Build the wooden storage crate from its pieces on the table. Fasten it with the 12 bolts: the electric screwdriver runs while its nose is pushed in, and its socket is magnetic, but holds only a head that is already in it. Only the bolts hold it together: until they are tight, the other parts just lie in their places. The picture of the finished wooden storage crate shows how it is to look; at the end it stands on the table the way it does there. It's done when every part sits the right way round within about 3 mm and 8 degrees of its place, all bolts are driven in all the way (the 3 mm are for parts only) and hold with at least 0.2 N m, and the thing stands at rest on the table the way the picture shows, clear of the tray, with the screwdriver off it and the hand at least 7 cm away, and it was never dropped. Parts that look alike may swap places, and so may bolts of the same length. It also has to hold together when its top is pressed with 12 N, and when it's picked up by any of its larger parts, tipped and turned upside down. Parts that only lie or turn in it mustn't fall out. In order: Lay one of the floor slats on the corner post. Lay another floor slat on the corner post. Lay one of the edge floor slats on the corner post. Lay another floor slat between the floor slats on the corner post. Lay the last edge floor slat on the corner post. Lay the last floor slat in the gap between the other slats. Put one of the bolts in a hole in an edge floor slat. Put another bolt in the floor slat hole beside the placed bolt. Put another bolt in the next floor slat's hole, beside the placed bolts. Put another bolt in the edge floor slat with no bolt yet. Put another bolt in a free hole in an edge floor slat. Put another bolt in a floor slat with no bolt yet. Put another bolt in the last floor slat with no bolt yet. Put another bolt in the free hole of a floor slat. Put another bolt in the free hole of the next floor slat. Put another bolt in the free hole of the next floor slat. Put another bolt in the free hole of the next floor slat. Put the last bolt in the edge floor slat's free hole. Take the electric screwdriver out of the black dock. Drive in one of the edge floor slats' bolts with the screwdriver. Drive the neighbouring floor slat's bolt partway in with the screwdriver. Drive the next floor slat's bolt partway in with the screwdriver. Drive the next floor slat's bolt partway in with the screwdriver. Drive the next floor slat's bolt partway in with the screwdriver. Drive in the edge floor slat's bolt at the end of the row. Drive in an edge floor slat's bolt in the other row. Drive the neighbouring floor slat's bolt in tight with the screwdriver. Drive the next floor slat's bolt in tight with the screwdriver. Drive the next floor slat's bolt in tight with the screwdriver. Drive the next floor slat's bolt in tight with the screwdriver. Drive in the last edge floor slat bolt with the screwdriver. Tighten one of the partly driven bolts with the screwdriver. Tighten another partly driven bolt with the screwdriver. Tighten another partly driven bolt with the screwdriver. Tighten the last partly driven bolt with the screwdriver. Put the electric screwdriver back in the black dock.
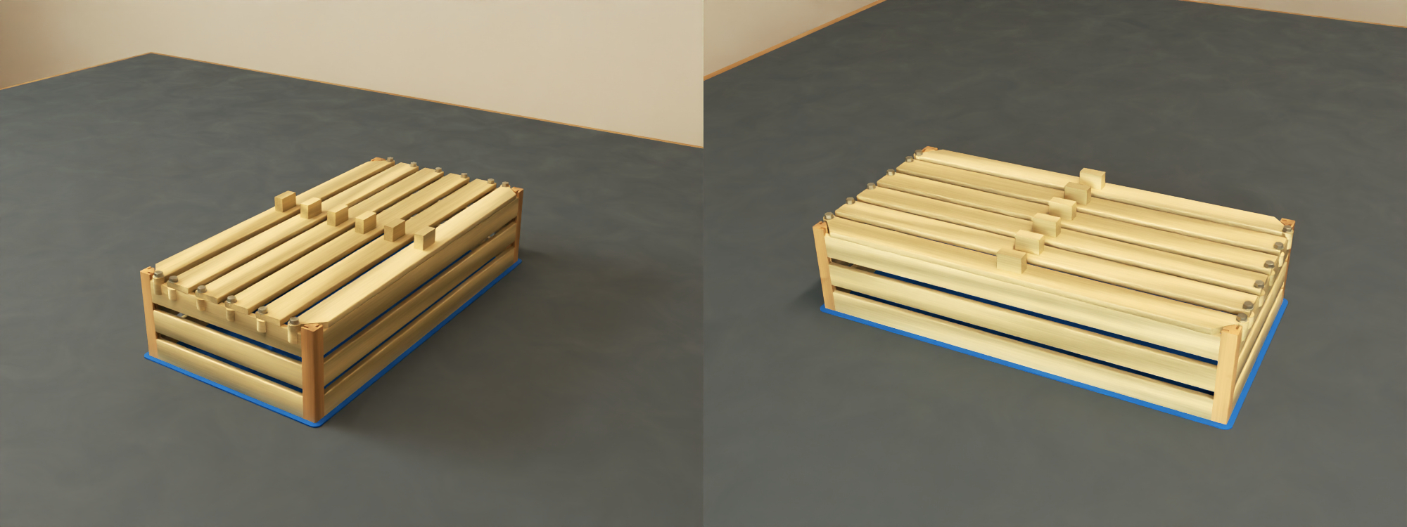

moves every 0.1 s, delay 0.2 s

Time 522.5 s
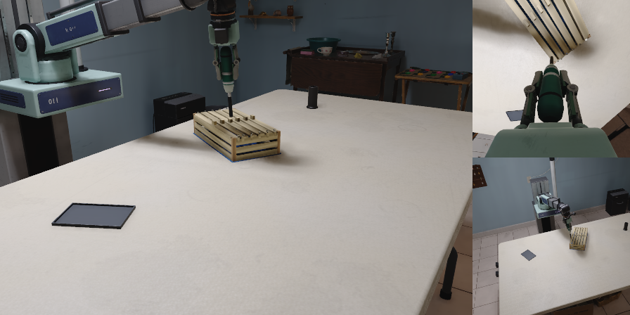C520 R491547549505599513599497485030e469497555

R503506491
R501504496
R501502499
hold
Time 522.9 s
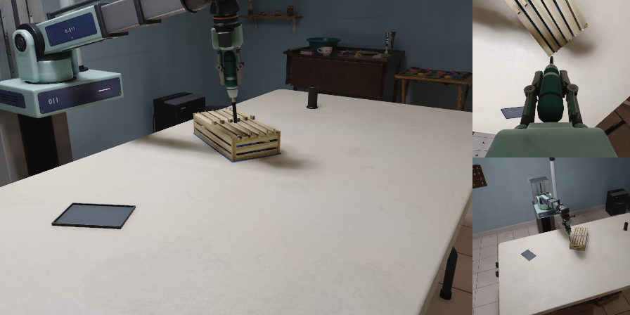C520 R492549545506599511599495485030e470499552

hold
hold
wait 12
R502501501499500501500
R505504502498500503500
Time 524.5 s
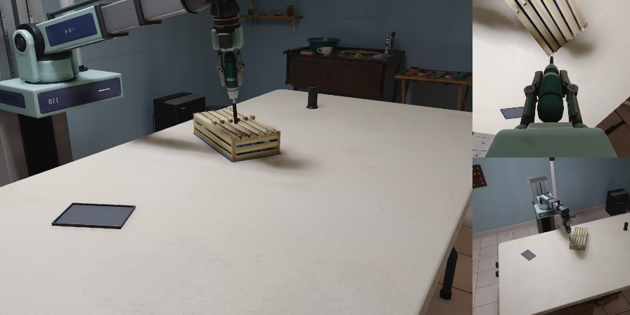C520 R492549545506599511599495485030e470499552

R509509504497500506500
R512512505497500508500
R512513505497500508500
R511511504497500508500
